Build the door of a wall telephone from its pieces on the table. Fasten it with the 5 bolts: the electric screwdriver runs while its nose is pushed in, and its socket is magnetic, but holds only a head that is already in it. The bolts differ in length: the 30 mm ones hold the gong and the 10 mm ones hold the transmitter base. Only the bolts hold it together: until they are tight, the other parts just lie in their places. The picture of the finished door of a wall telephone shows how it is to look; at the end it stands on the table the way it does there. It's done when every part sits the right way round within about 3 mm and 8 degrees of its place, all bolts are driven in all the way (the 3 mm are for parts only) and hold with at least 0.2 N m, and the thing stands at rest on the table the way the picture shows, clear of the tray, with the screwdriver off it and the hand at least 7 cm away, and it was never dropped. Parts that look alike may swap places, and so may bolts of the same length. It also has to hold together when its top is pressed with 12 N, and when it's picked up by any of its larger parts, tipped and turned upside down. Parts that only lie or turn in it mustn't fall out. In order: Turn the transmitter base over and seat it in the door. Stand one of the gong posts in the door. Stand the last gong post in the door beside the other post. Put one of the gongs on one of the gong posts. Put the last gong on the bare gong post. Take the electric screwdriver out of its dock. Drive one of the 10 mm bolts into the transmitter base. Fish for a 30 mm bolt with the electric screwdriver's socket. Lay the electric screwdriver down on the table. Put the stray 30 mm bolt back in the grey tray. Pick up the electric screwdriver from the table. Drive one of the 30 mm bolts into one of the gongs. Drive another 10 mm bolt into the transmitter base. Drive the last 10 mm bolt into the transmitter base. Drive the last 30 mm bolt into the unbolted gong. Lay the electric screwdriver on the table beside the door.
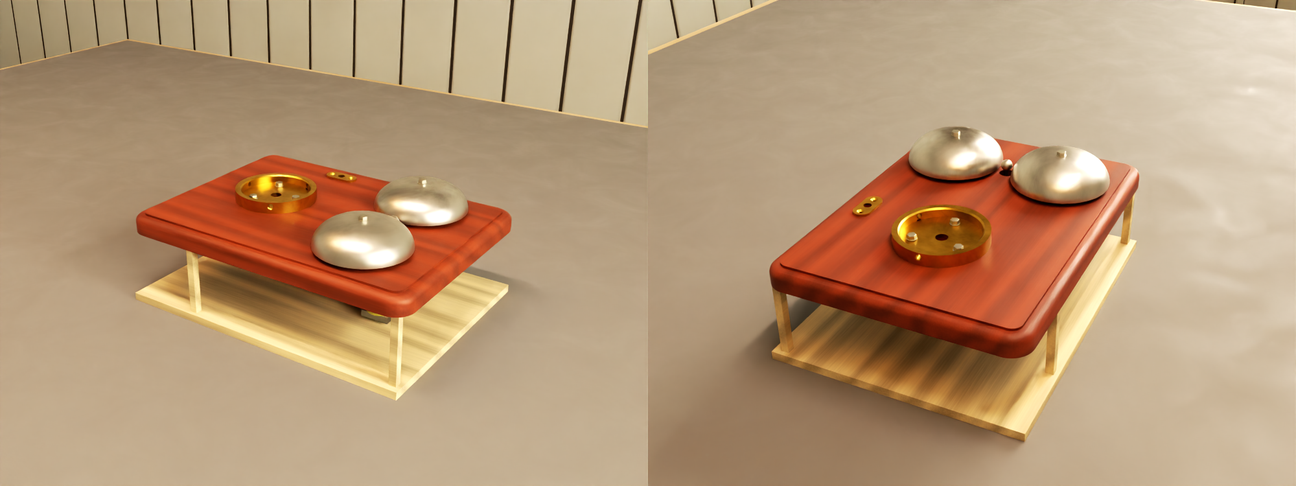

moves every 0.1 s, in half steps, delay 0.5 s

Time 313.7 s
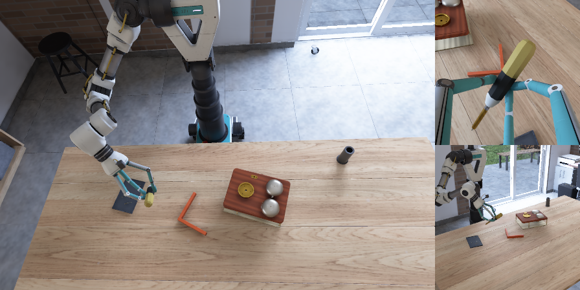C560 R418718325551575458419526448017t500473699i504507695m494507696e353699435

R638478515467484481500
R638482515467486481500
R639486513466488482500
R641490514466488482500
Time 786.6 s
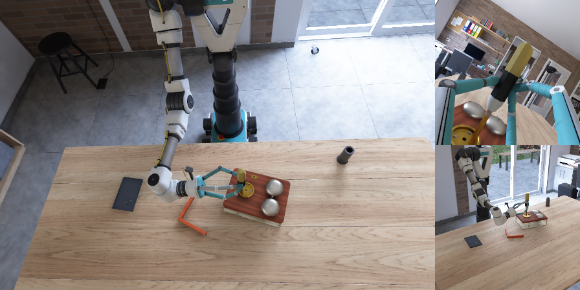C560 R501710330597477498498499400019t500477698i504512695m496512695e441704421

hold
R503494503
R503492503
hold
R504492502
hold
R504494502
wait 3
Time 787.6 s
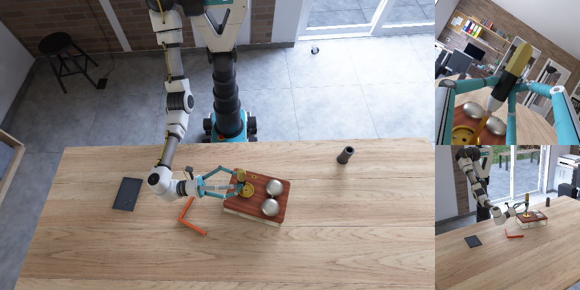C560 R501710330597477498498499400019t500477698i504512695m496512695e441705421

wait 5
R503498503
R503500503
hold
R504502502
R504502502
R503502503
R501502503
R501504503
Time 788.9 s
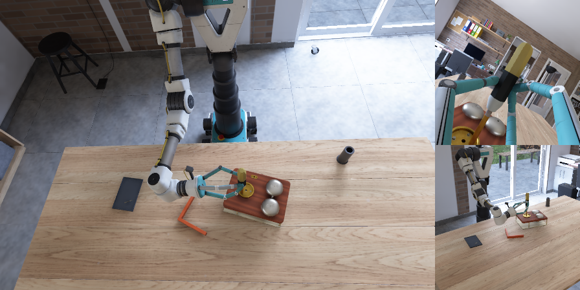C560 R501710330597477498498499400019t500477698i504512695m496512695e442705421

R501496503
hold
hold
hold
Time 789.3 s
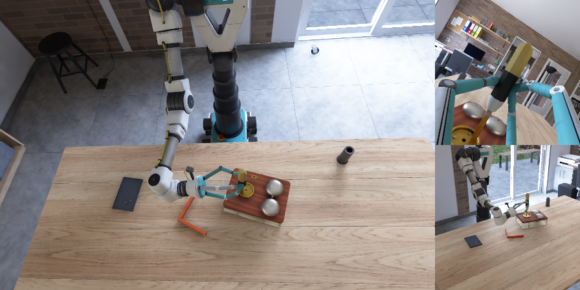C560 R502710330597477498498499400019t500477698i504512695m496512695e442704421

hold
hold
hold
hold
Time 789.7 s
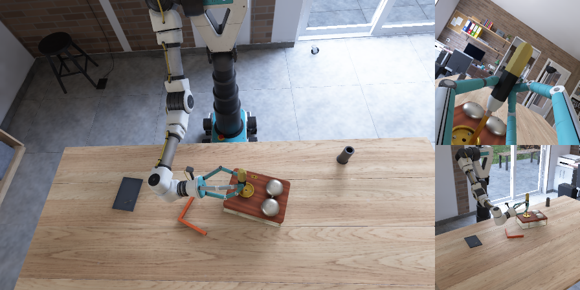C560 R501710330597477498498499400019t500477698i504512695m496512695e441705421

hold
hold
R504494502
R504492502
hold
R503492503
hold
R503494503
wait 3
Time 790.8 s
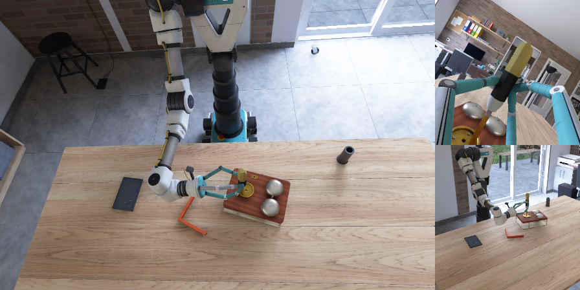C560 R502710330597477498498499400019t500477698i504512695m496512695e442705421

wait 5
R501498503
hold
R501500503
R502500501
R504502502
R503502503
R503502503
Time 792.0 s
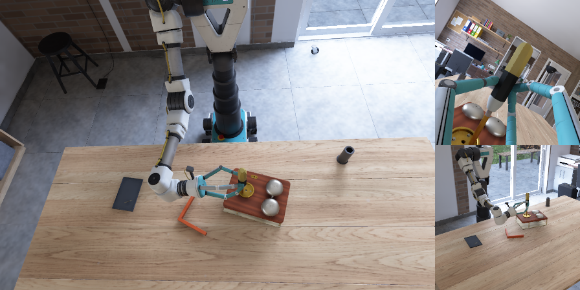C560 R502709330597477498498499400019t500477698i504512695m496512695e442705421

R501502503
hold
R501500503
R501500503
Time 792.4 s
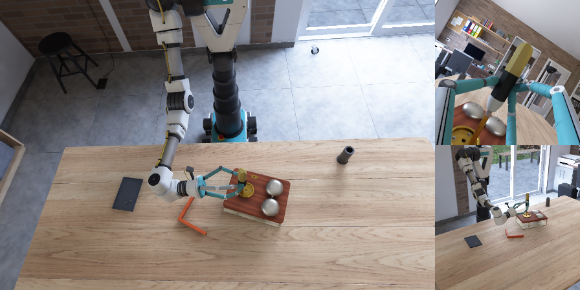C560 R502710330597477498498499400019t500477698i504512695m496512695e442705421

R503500503m521480487
R503500503
R503500503
R503502503
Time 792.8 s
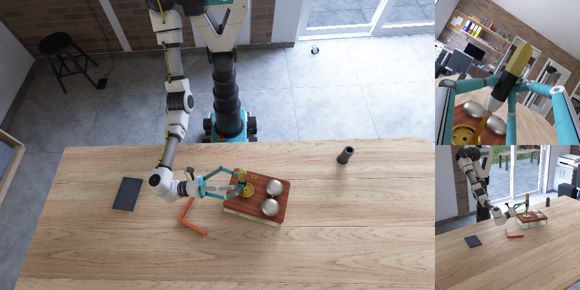C560 R502711330597477498498499400019t500477698i504512695m496512695e441704420

R501502503
R501496503
hold
hold
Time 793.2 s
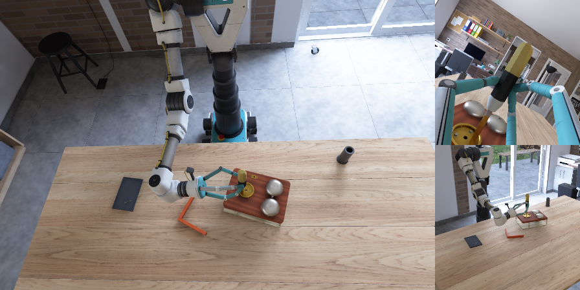C560 R502712330597477498498499400019t500477698i504512695m496512695e441704420

hold
hold
hold
hold
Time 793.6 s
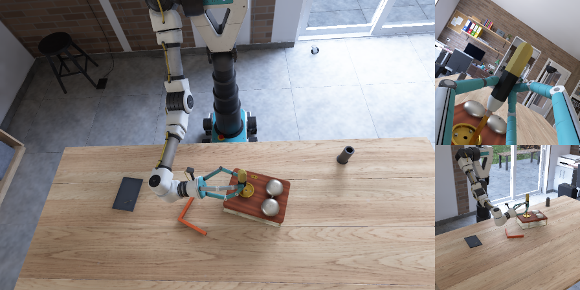C560 R502712330597477498498499400019t500477698i504512695m496512695e441704420

hold
hold
hold
hold
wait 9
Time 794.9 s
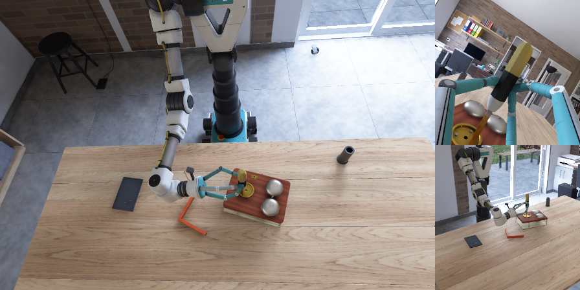C560 R502712330597477498498499400019t500477698i504512695m496512695e441704420

hold
hold
hold
hold
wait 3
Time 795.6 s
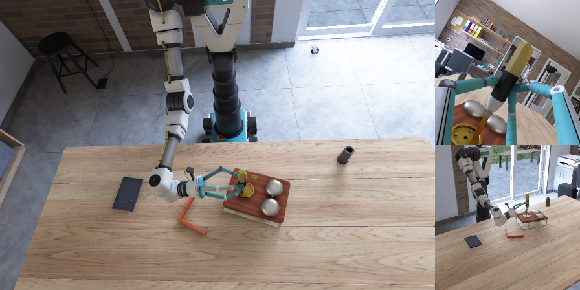C560 R502712330597477498498499400019t500477698i504512695m496512695e441704420

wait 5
R503498503
R503502503
R503504503
R502508501
hold
hold
R501504503
hold
R502506505m520478487
hold
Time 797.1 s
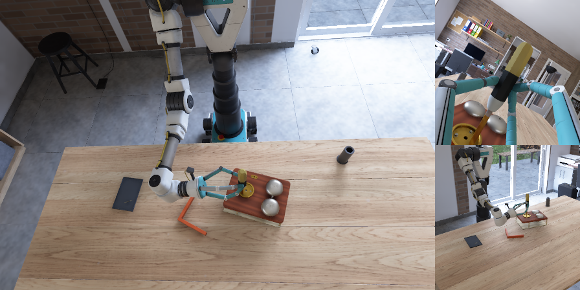C560 R502712330597477498498498400019t500477698i504512695m497512695e441704420

hold
R501506503
R501506503
hold
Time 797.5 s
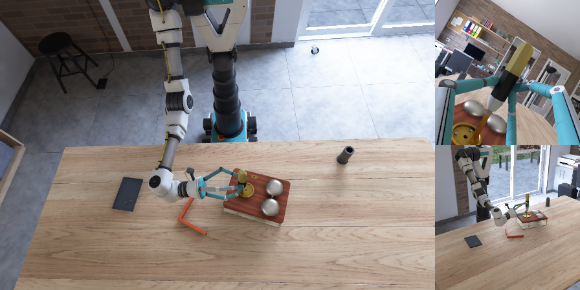C560 R502712330597477498498499400019t500477698i504512695m497512695e441704420

hold
hold
R500506504
hold
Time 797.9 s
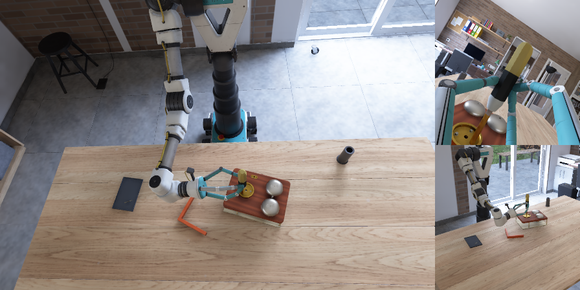C560 R502712330597477498498499400019t500477698i504512695m497512695e441704420

R500508504
hold
R503506503
hold
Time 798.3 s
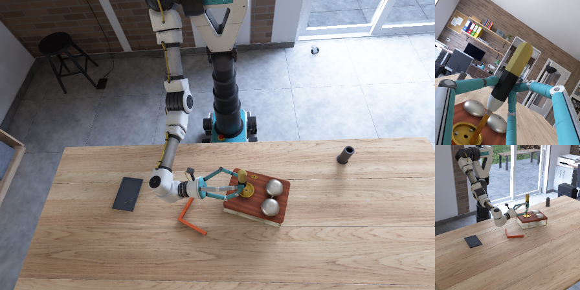C560 R502712330597477498498498400019t500477698i504512695m497512695e441704419

hold
R501506503
hold
hold
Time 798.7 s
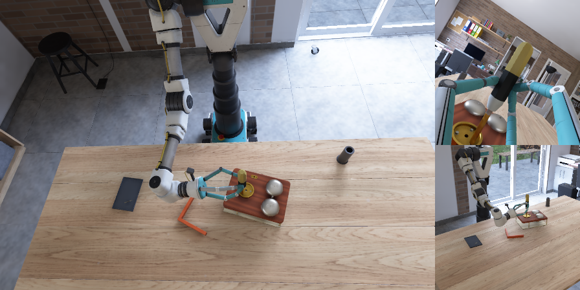C560 R502713330597477498498498400019t500477698i504512695m497512695e441704419

hold
hold
hold
hold
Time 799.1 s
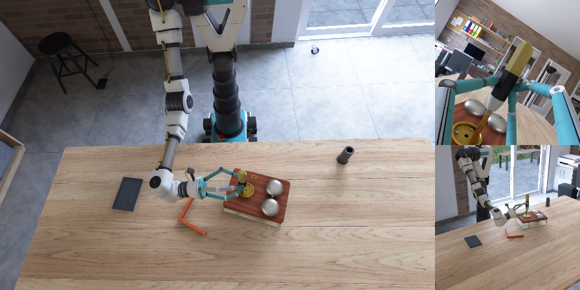C560 R502713330597477498498498400019t500477698i504512695m497512695e441703419

hold
hold
hold
R502502505
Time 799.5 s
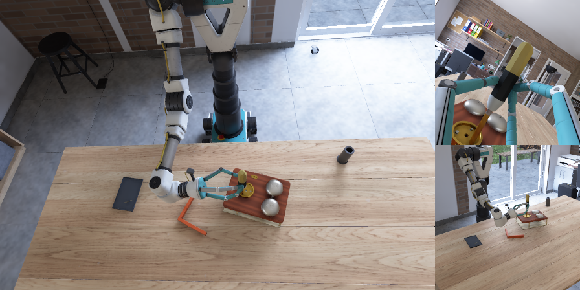C560 R502713330597477498498499400019t500477698i504512695m497512695e441703419

R502500505
R503498503
hold
hold
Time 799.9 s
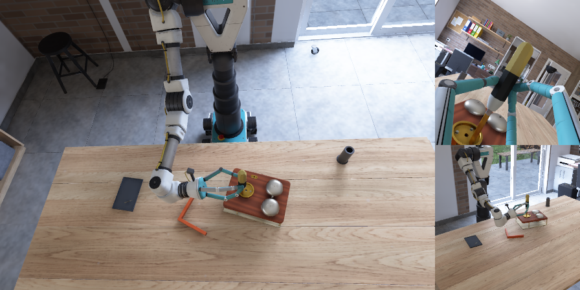C560 R502713330597477498498499400019t500477698i504512695m497512695e441703419

hold
hold
hold
hold
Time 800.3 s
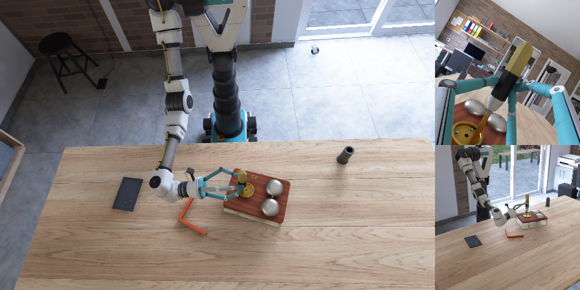C560 R502713330597477498498499400019t500477698i504512695m497512695e441704420

R500502504t500525492i483484490m516485491
Rt500508498i494494498m505494498
Rt500499500i501500500m499500500
Rt500499500i501500500m499500500
Rt500499500i501501500m498501500
Rt500499500i501501500m498501500
Rt500495500i507502501m492502501
Rt500491500i515503502m482503503
